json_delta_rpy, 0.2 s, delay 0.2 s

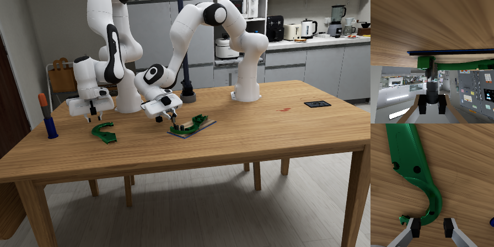R 392 -486 82, 1 0 -100, 30 -95 0, 34. L 436 -118 75, 66 53 -53, -62 79 1, 17. Camera 1608 -130 519, -92 6 -38, 9 99 -7

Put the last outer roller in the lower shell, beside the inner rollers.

{"left": {"position": {"x": -1.0, "y": 0.3, "z": -2.0}, "grip": 0.00}}
